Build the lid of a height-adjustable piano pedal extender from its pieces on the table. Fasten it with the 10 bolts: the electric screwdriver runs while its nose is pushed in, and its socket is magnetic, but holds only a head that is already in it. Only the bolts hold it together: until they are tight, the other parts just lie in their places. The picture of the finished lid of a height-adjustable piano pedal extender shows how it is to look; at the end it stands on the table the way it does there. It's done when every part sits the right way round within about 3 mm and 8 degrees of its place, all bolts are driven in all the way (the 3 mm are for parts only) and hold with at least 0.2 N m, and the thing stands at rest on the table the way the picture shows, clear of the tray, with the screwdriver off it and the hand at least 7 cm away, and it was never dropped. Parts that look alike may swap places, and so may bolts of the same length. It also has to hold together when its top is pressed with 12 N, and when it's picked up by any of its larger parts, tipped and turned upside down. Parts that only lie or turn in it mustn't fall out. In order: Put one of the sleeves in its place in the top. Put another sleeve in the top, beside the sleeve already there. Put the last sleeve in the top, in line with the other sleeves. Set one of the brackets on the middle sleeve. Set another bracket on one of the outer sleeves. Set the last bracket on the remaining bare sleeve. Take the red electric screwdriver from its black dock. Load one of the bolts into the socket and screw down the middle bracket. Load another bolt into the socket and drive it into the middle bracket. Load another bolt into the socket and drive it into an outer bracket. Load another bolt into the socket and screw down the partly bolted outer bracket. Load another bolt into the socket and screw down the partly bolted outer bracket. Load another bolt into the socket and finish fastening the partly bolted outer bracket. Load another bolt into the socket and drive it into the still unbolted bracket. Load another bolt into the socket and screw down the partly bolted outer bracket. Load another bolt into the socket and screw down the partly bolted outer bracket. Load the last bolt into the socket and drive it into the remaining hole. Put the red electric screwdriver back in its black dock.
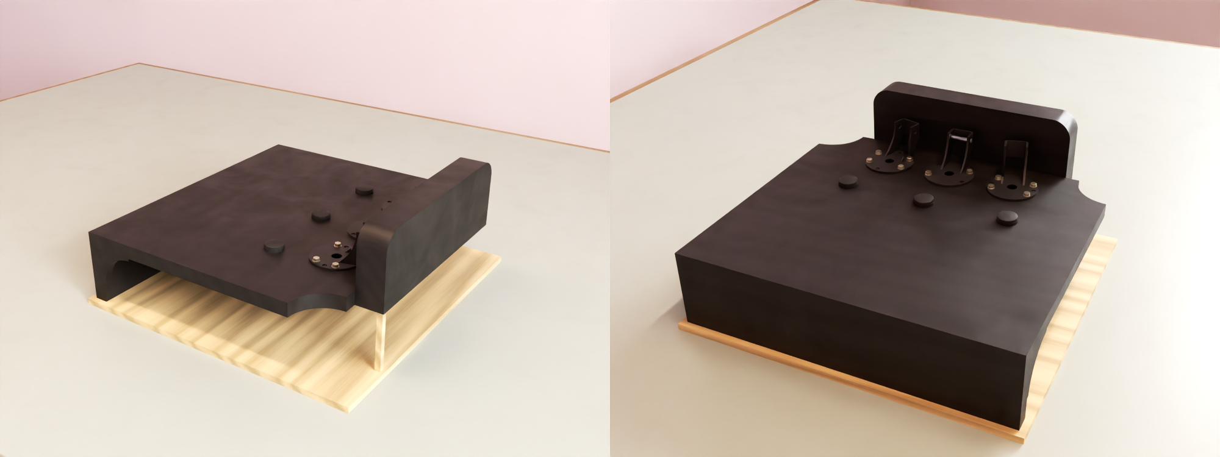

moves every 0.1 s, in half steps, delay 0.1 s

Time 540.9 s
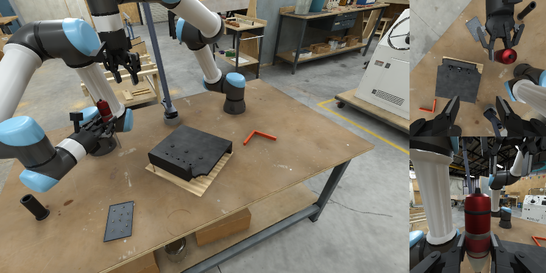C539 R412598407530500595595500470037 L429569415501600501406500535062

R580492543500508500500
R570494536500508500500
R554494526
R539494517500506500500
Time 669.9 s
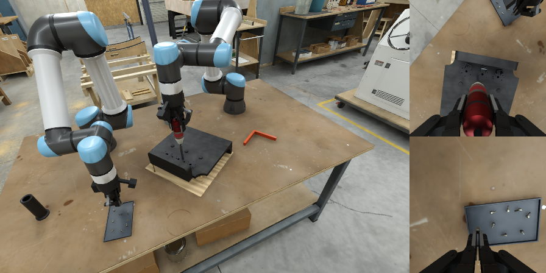C539 R405671364496600500509500400002 L467618411500600499407500538037

hold
hold
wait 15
R501492498501500498500
R503480497501498496500 L499508502
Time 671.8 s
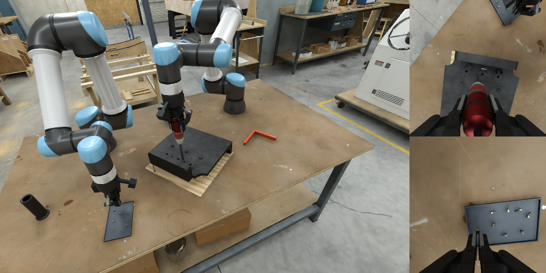C539 R405671364496600500509500400002 L467618411500600499407500538037

R508476496506494489500
R514484496513490481500
R518494496517486474500 L502508501
R520498496518484472500
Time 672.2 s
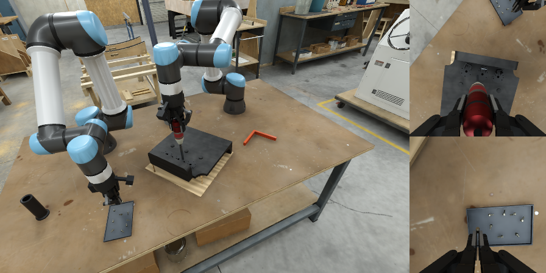C539 R408667363508599507517506402002 L467618411500600499407500538037

R520498496516484470500
R521496494516484470500
R521494494518484470500
R520494496518484470500 L502510501
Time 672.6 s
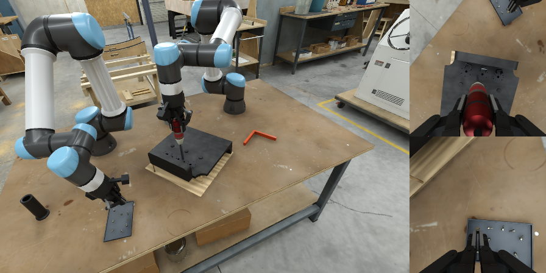C539 R413666363527594521531512406002 L467618411499600499407500538037

R520494496518484470500
R520496496516484470500 L500510500
R519496494516484471500
R520496496518484470500
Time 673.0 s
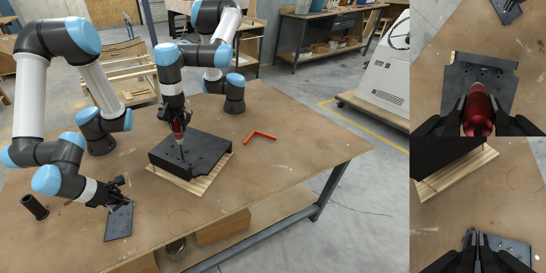C539 R417665362543583536545515412002 L467618411499600499407500538037

R522494497518482470500
R521494494518484470500
R519494494518484470500
R519494494518484470500
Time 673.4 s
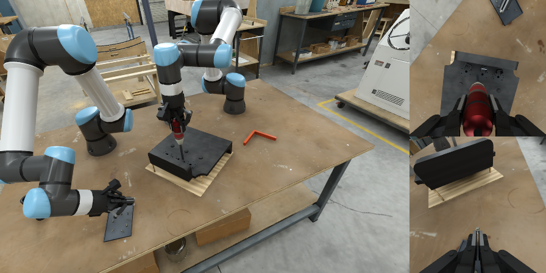C539 R422663361554567551558514420002 L467618411499600499407500538037

R521494494518482472500
R520494496518482470500
R520494498518484470500
R518492496518484470500
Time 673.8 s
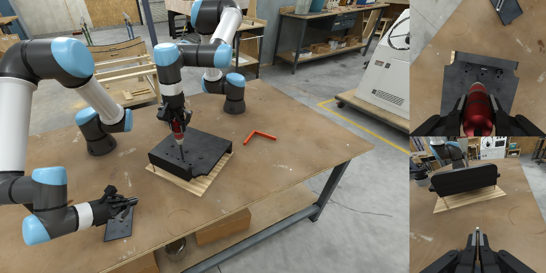C539 R426662360559547565570509429002 L467618411499600499407500538037

R518492496518482470500
R516494495518482472500
R521494507516486476500
R530494525512490483500
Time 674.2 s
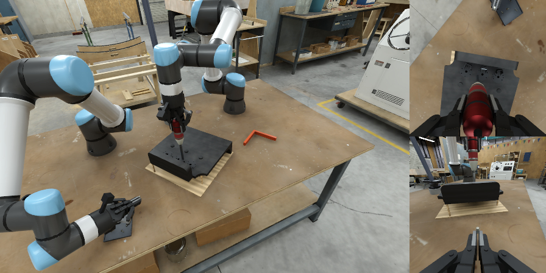C539 R430660359558527577579502439002 L467618411499600499407500538037

R532494531508494490500
R524498529
R515500520
hold
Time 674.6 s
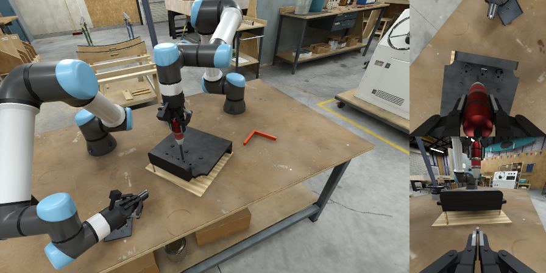C539 R436659365557522579581500441002 L467618410499600499407500538037

hold
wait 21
L500512500
hold
hold
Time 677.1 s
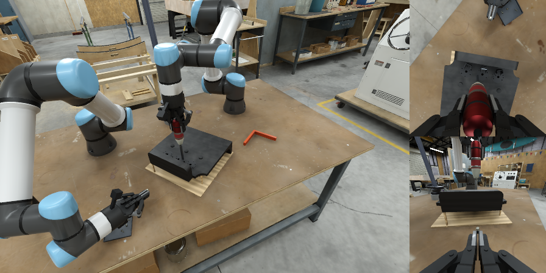C539 R436659365557522579581500441002 L467618410499600499407500538037

hold
hold
hold
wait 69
L502504501
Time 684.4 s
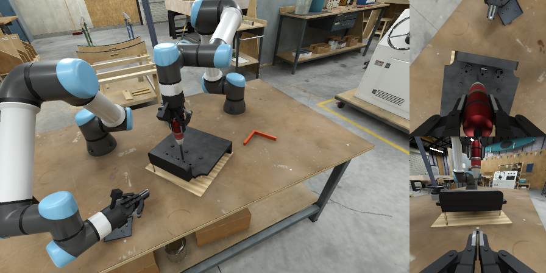C539 R436659365557522579581500441002 L467618410499600499407500538037

L502496501
L499490502
L499490502
L499490502
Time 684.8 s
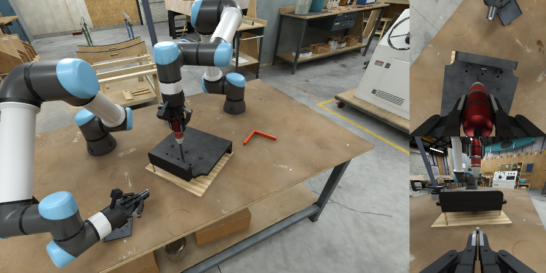C539 R436659365557522579581500441002 L467617411500600499407500538037

hold
hold
hold
hold
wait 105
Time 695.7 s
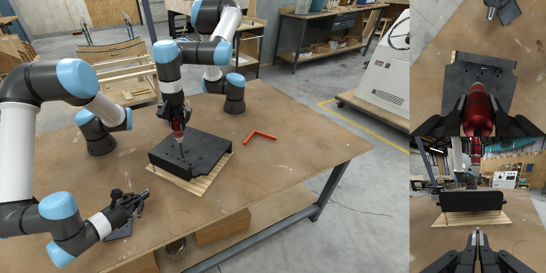C539 R436659365557522579581500441002 L467616411500600499407500538037

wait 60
L500496500
L500484500
L501468498
L497452495500502500500
L492442487500508500500
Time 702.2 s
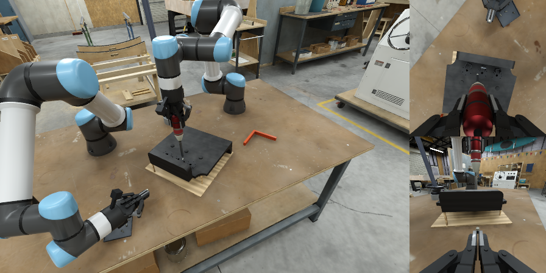C539 R436659365557522579581500441002 L466610410499600499408500538037

L479436468500516500500
L468432450500524500500
L461438439500532500500
L458452436500534500500
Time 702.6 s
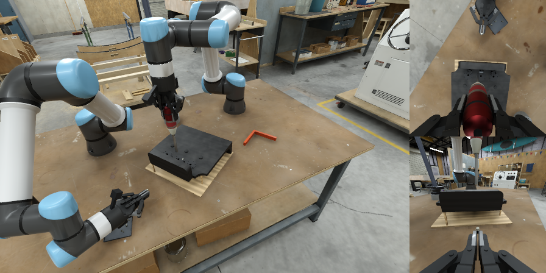C539 R436659365557522579581500441002 L460596401499600499416500554037

L455472433502534501500
L454488430500534500500
L456512429500536500500
L456532429500536500500
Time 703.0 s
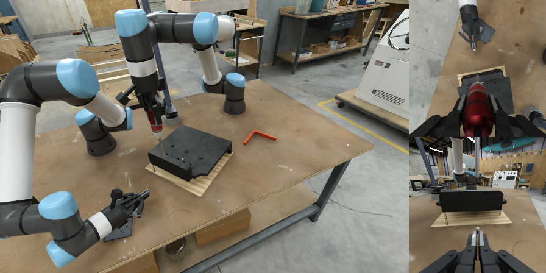C539 R436659365557522579581500441002 L451593386500600500433500574037

L458550436499532502500
L458558442499530502500
L467558453500524500500
L476554465500514500500
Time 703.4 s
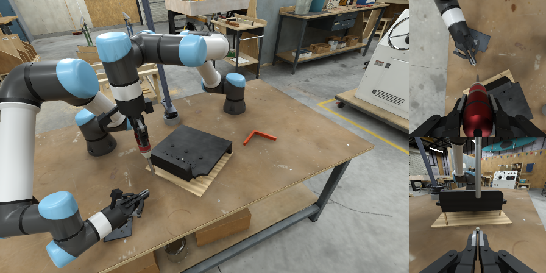C539 R436659365557522579581500441002 L442606373499600501451499587037

L485538476497506501500
L489528484
L494512492
hold
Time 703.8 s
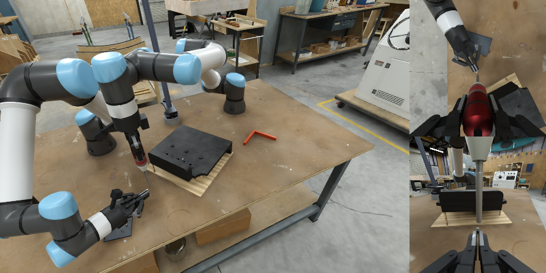C539 R436659365557522579581500441002 L439613370499600500453499588037

L500496500
hold
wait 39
R502502501501500498508
R505508504503500497500
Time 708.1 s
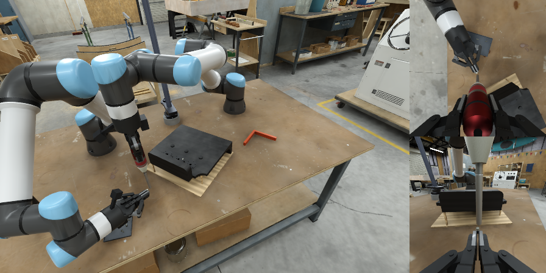C539 R436659365557522579581500441002 L439612370499600500453500588037

R507510504508500494500
R506506506514500490500
R506502506516500489500
R504502506519500487500
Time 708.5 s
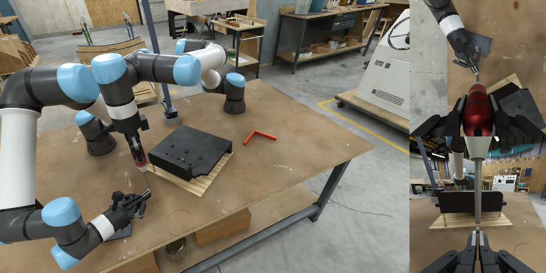C539 R437661366558514580581500441003 L439612370499600500453500588037

R504502506516500489500
R503502505513500492500
R501500503508500494500
R500496500
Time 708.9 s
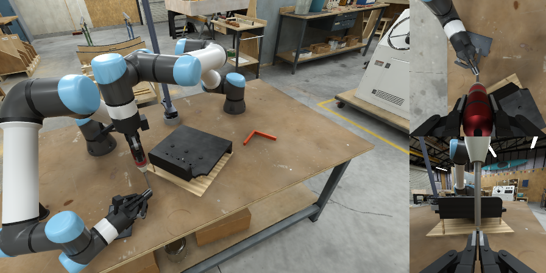C539 R438661367559501581581501441003 L439612370499600500453500588037

R501492498
R500490500
R500492500
hold
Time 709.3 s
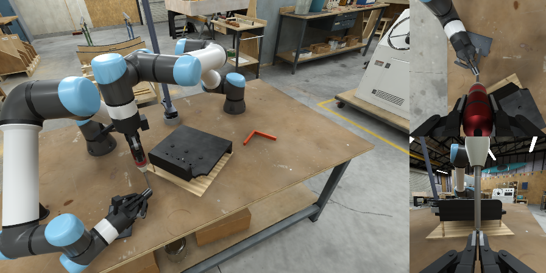C539 R438659367559500581581500441003 L439612370499600500453500588037

hold
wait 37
R500498500500500500506
R504498501
R507498504
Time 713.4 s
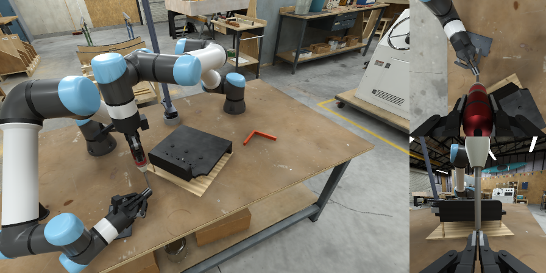C539 R438659367559500581581500441003 L439612370499600500453500588037

R501498503
R492498499
R489498501
L500502500
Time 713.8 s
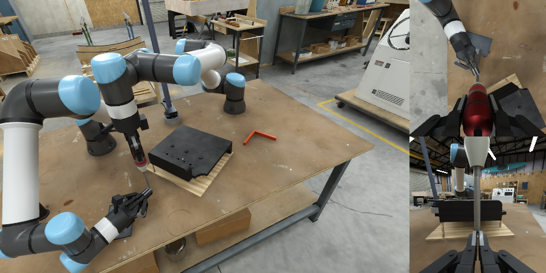C539 R437659367559500581581500441002 L439612370498600500453499588037

R503496503 L500502500501494498500
R510496501 L500502500501486498500
R511494499 L500502500500468500500
L498504499499450502500
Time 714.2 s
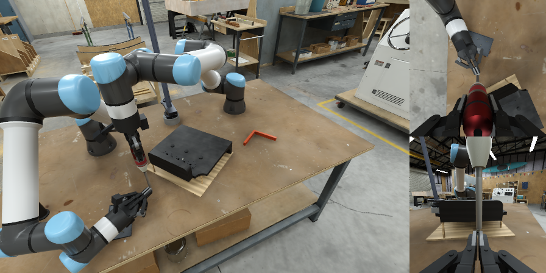C539 R438659368559500581581500441002 L439612369499600500446500584037

R496496499 L497502501501440503500
R487496500 L497502501501436503500
R491496501 L499502502501434503500
R501496503 L502504501502436501500
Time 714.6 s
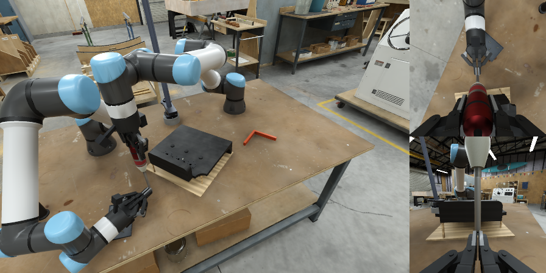C539 R437658368559500581581500441002 L439612369498600499415499553037

R503498503 L502504501503436499500
L499504502503434499500
R497498501 L499504502502434501500
L499504502502436501500
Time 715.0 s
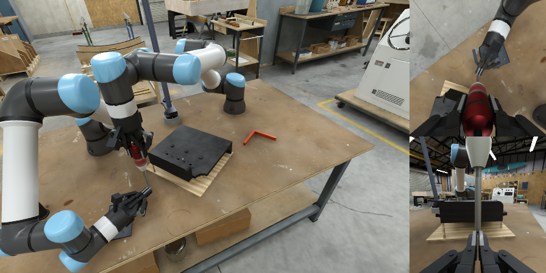C539 R438658368559500581581500441002 L439612370499600500400499507037

L500504500502464501500
R501498498 L500506500502498501500
L500504500500516500500
L498504499500520500500
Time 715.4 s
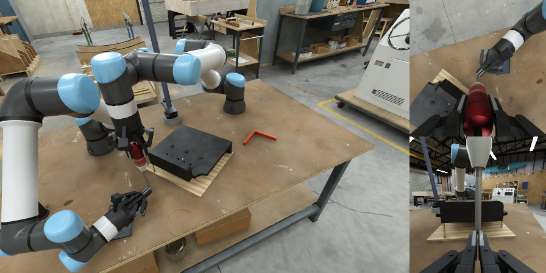C539 R437658368559500581581500441002 L439612369499600500401499488037

L498504499500520500500
R502498501 L497506501502516501500
R502498501 L499504502500510500500
R502500501
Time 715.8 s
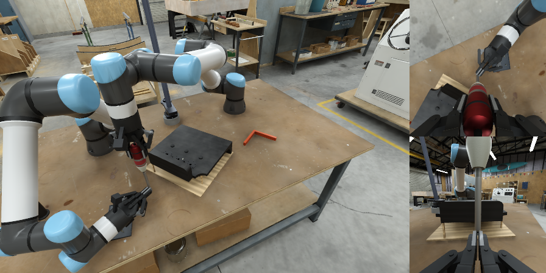C539 R438658368559500581581500441002 L439612369499600500400499501037

hold
hold
hold
hold
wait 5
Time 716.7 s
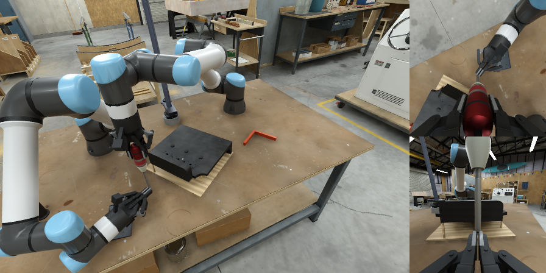C539 R438659368559500581581500441002 L439612370499600499400499502037

hold
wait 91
R500498500500500500514
R500498500500500500503
hold
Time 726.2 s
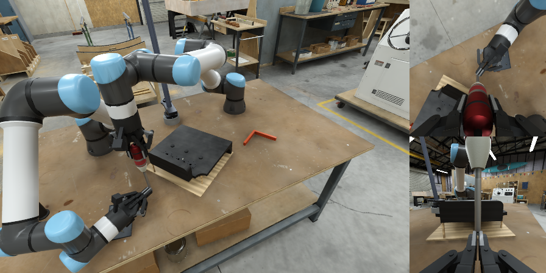C539 R438658368559501581581500441021 L439613370499600500400499502037

R493504489 L500496500
R483508475
R473510466499502504500
R468510464495504509500
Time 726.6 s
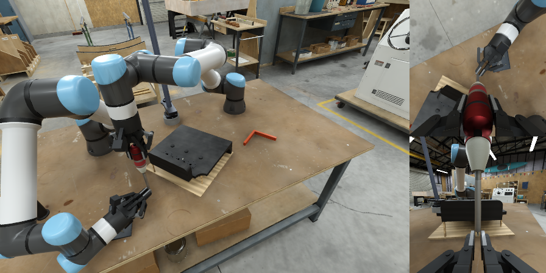C539 R435659365559501581581501441008 L439613370499600499400499502037

R472508476492508518500 L506486502
R482506490487512525500 L513472506500502500500
R484506497484514530500 L533452515500506500500
R484508497483516532500 L559440526500510500500
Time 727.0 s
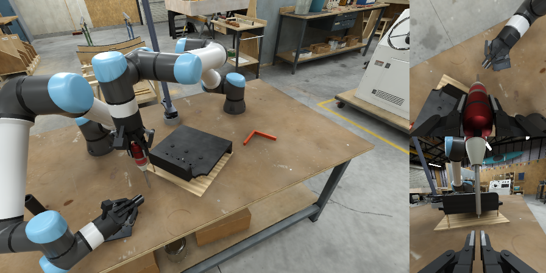C539 R430661361563515576576508435008 L441609371499600500400499503037

R484508497484516530500 L573434534500512500500
R484506497484514530500 L572436543500516500500
R482506496483514532500 L565446559501518498500
R482506496483516532500 L555456575499520497500
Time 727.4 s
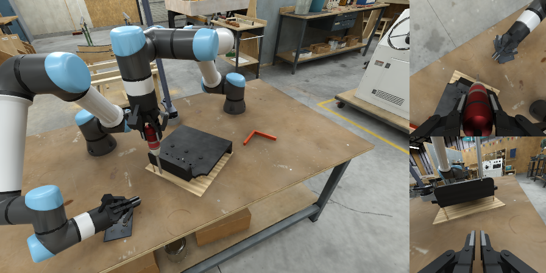C539 R426663360565537566565517426008 L456596379498600500401498514037

R484508499483516532500 L534480587499522497500
R482508498483514532500 L512508597501522498500
R482506496483514532500 L490532594501520498500
R482506496483514532500 L476542585501516498500
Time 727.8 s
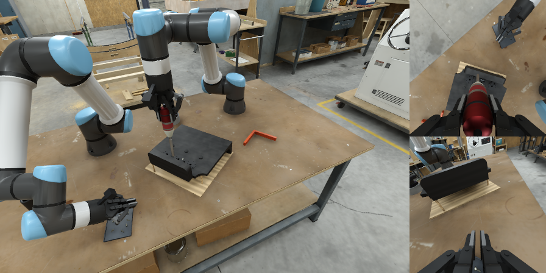C539 R422665359560559554552522417008 L462595398499600499404499529037

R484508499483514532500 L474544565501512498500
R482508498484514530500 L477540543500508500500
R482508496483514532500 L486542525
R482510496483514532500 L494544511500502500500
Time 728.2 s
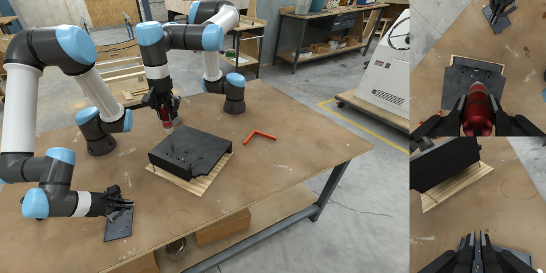C539 R418667358550577540538522410008 L457605410500600499407500537037

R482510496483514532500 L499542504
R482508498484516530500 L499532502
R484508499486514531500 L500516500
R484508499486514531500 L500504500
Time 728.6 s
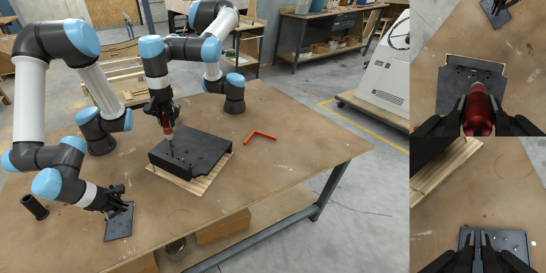C539 R414668358534591526522519404008 L457613411500600499407500538037

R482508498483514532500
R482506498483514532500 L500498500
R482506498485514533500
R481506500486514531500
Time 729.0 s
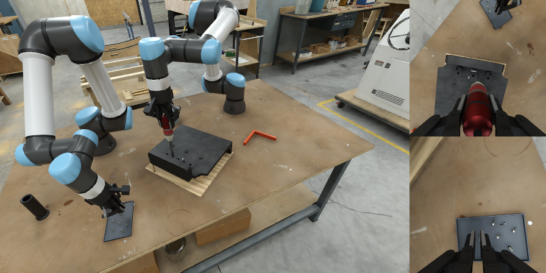C539 R410670357514598512508511401008 L456614411500600499407500538037

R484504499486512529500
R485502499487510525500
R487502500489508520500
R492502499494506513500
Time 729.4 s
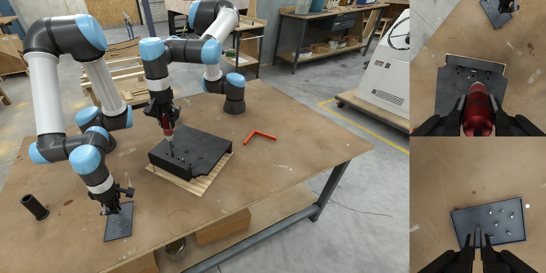C539 R407671357495600502498502400008 L456614411500600499407500538037

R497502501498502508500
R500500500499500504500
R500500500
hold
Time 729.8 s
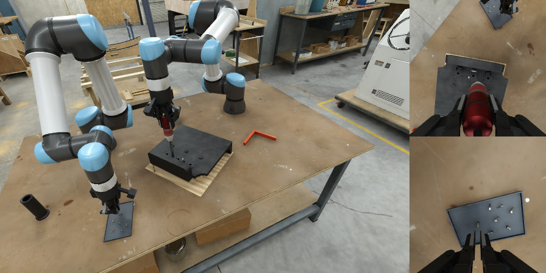C539 R406671357490600500496500400008 L457614411500600499407500538037

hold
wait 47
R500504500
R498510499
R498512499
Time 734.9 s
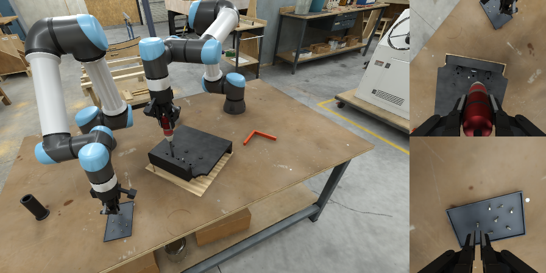C539 R406672357490600500496500400008 L456614411500600499407500538037

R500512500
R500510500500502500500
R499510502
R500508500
